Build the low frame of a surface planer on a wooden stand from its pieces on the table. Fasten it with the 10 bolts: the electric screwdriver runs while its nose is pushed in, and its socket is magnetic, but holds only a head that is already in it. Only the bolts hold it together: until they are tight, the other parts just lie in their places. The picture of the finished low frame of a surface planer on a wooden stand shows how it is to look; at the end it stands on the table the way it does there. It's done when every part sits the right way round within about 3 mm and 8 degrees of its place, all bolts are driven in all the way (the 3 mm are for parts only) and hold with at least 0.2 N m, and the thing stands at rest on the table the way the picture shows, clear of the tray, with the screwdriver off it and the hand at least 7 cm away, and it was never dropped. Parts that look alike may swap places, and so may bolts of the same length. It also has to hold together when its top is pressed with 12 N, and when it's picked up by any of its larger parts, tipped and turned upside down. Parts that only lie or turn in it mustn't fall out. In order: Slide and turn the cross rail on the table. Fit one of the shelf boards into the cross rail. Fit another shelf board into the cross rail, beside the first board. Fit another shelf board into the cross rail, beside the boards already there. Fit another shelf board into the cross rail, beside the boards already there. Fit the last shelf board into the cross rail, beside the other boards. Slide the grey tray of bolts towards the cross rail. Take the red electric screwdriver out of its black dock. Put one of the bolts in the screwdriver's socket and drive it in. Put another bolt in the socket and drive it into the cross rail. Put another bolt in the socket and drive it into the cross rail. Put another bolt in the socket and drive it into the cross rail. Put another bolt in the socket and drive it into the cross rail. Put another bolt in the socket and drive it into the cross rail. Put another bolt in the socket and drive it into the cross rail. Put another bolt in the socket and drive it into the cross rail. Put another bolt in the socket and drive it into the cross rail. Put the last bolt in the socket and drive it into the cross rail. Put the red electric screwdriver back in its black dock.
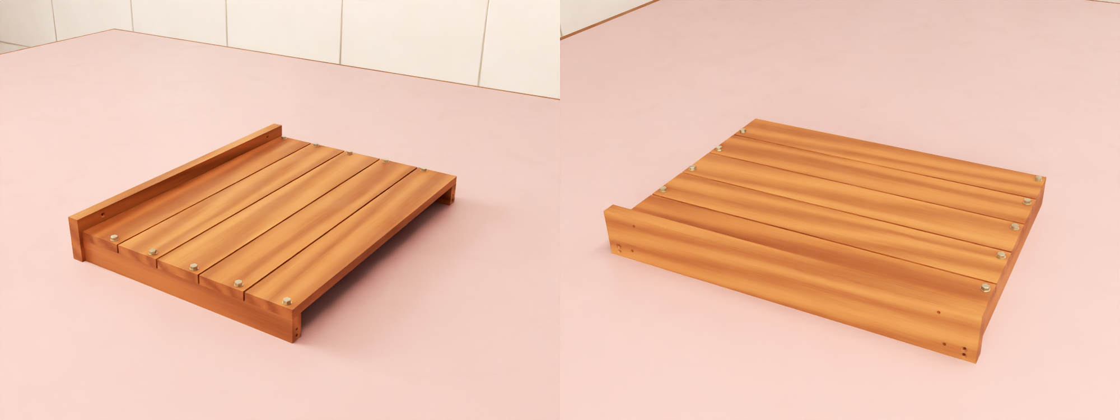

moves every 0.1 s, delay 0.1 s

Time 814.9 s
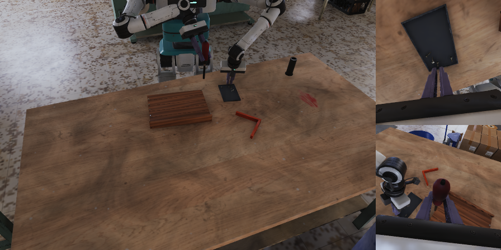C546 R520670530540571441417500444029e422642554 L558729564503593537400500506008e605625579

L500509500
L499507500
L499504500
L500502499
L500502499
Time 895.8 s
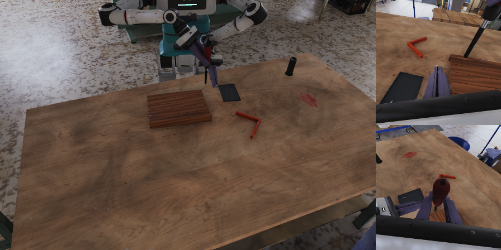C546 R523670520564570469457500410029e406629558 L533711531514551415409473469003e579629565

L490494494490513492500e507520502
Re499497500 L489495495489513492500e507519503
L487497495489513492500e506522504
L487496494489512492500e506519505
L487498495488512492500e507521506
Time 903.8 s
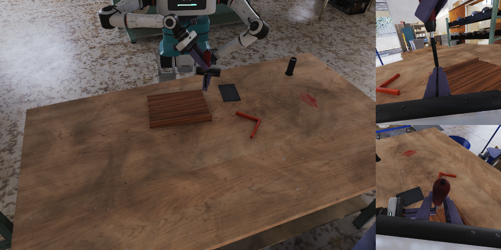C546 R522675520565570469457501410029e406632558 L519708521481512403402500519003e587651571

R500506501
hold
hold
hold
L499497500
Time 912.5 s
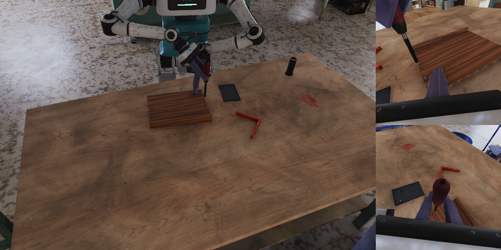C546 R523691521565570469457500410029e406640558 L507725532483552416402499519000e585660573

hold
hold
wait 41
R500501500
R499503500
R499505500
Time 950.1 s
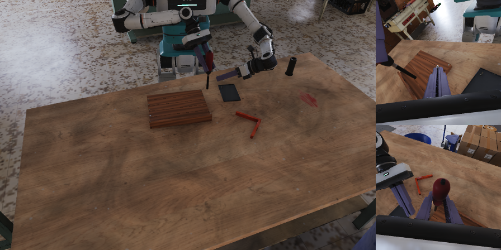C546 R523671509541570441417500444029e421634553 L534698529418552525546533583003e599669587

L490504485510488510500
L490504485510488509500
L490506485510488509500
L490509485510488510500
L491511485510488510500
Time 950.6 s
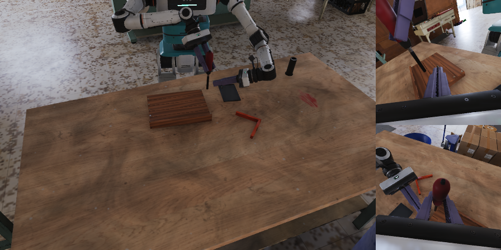C546 R523671509541570441417500444029e421634553 L529700521406532513520521596003e594675587

L492512484510488510500
L491512485509489509500
L490510487508490507500
L490508491506492505500
L491505494503495504500
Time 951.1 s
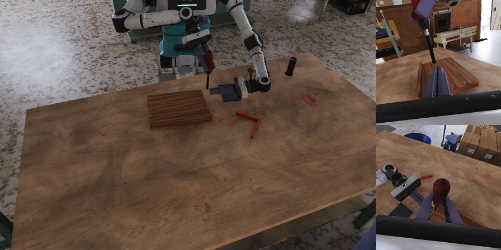C546 R523671509541570441417500444029e421634553 L524706513401514497497504600003e588681589

L492503497502498502500
L495502498
L497501499
hold
hold
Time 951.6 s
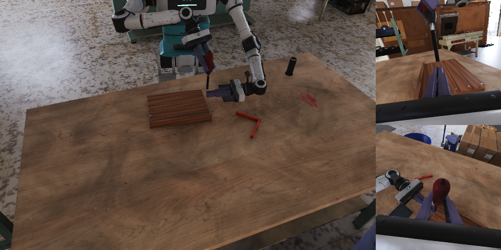C546 R523671509541570441417500444029e421634553 L520708511401510493493500600003e585683589

hold
L500500501
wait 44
R500500500
R499502500
R498505500
R498506500
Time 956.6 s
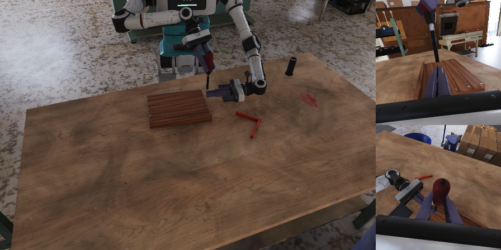C546 R523672509541570441417500444029e421635553 L520708511401511493493500600003e586683589

R498505499
R499503500 L500499500
R500502500
R500502500
R500502500
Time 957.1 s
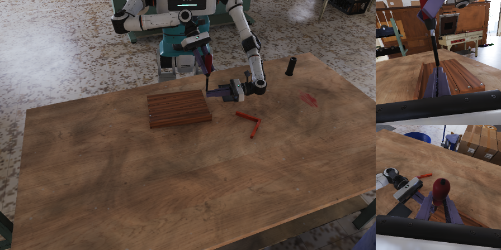C546 R522674508541570441417500444029e421636554 L520708511401511493493500600003e586683589

R500502500 L500500500
hold
R500502500
hold
R499502500
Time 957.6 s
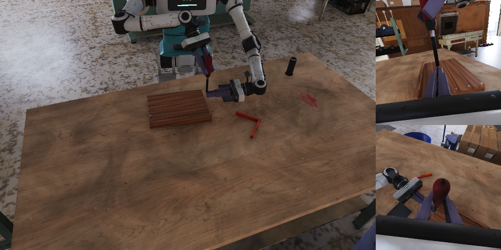C546 R522675508541570441417501444029e421636554 L520709511401511493493500600003e586683589

R499503500
R500504500
R500504500
R500505500
R499506500
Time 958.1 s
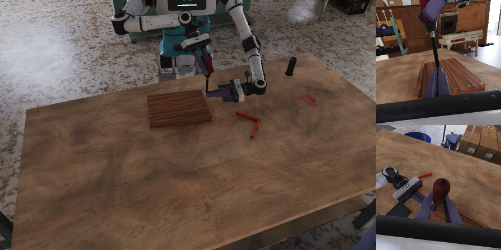C546 R522676508541570441417501444029e420637554 L520709511401511493493500600003e586683589

R499506500
R500505500
hold
hold
R500503500
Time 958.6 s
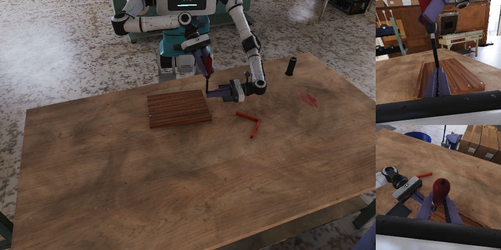C546 R522677508541570441418501443029e420638554 L520709511401511493493500600003e586683589

hold
hold
R500501500
R500499500 L499498500500500501509
R500498500
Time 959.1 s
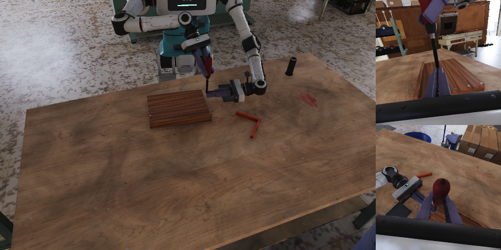C546 R522677508541570441418500443029e420637554 L520708511401511493493500600003e585683589

R500501501 L500500500500500500500
hold
hold
R500501500500500500500
hold
hold
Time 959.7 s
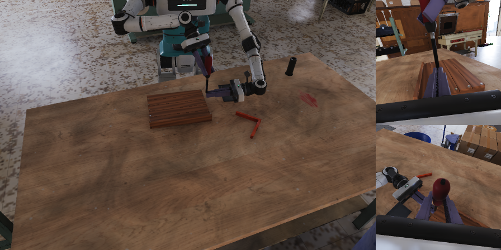C546 R522676508541569441417500444029e420637554 L520708511401511493493500600003e585683589

hold
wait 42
L500499500500500501515
L500499500500500501513
hold
hold
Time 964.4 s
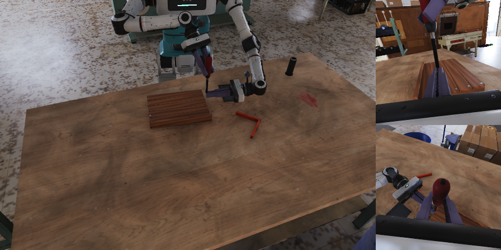C546 R522676508541570441417500444029e420637554 L520709511401511493493500600008e585683588

hold
hold
L501501501
L503501501
L506501500500500499500
L509501498500500498500
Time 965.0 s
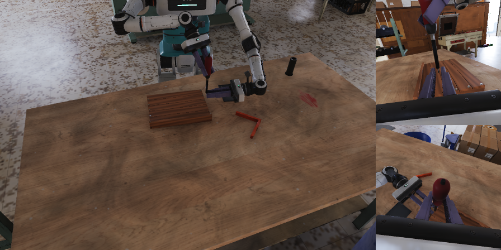C546 R522677508541570441417500444029e420637554 L520708511401510493493500600016e585683589

L510501495500500495497
R500503501 L509503490501500491496
R500509502 L506505484501500488509
R501516502 L500507483501499485500
R501520501 L495510484501499482497
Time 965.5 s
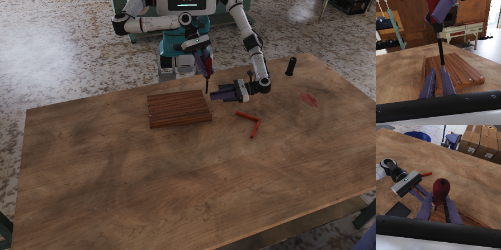C546 R522678509541570441417500444029e420638554 L525710507403523494493500600012e586678584

R502522501 L492516487501499483497
R501520500 L490521491501499485500
R501516500 L490523496501500489500
R500511500 L492521499501500492497
R500507500 L496517500
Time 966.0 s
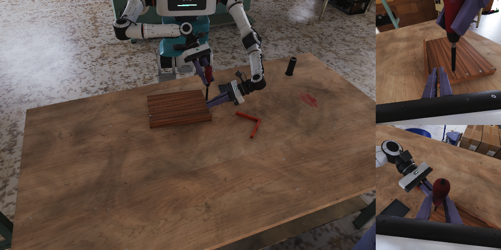C546 R523689509541570441417500444029e421644554 L520719501413549493493500600007e583673579

R500503500 L500512501
L501507500499500500509
L500503500500500500497
L499501500
hold
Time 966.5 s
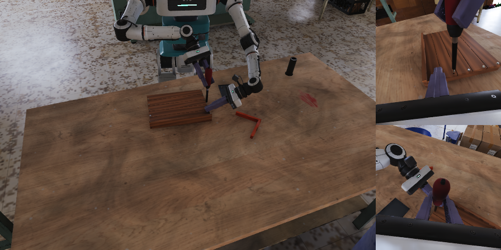C546 R523692509541570441417500444029e421645555 L520725501415552493493500600000e581674579

hold
hold
hold
hold
hold
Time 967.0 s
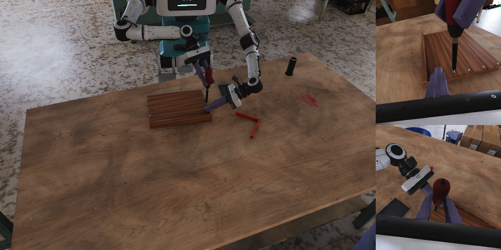C546 R523692509541570441417500444029e421645555 L519725501415552494493500600000e580674579

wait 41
R500502500
R499504501
R499505501
R499504500
R499503500
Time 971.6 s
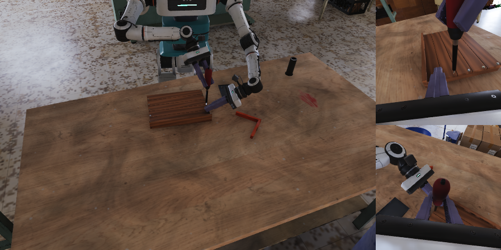C546 R523693509541569441417500444029e421646555 L519725501415552493492500600000e581674579

R500503500
R500502501
hold
hold
hold
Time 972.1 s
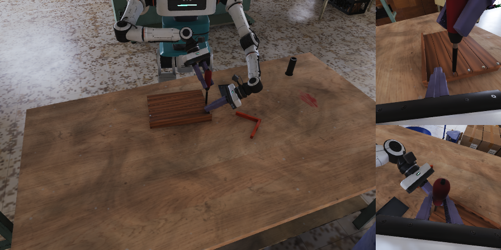C546 R523695509541569441417500444029e421647555 L519725501415552493492500600000e581674579

Re500496499
hold
hold
hold
R500500500
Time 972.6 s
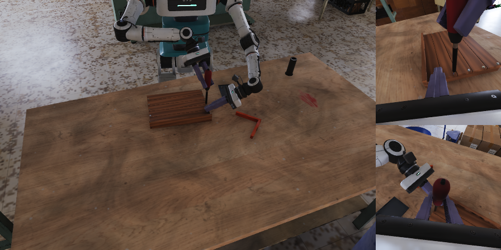C546 R523695509541569441417500444029e421646555 L519725501415552494493500600000e581674579

hold
hold
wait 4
R500500500
R500502500
R500503500
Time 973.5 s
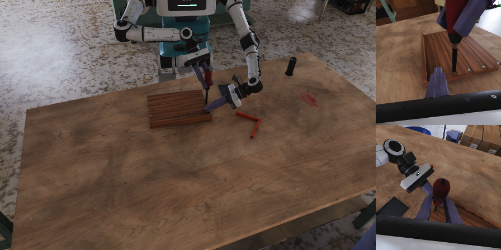C546 R523695509541570441417500444029e421646555 L519725501415552493493500600000e581674579

hold
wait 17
R500500500
R500503500
R500504500
R500503500
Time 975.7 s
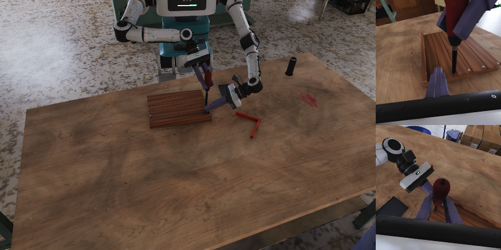C546 R523696509541570441417500444029e421647555 L519725501415552493493500600000e581674579

R500504500
R500505500
R500506500
hold
R500506500
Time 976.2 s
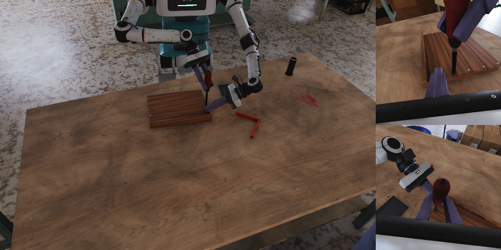C546 R523697509541569441417500444029e421647555 L519725501415552493492500600000e581674579

hold
R500506500
hold
R500506500
R500507500
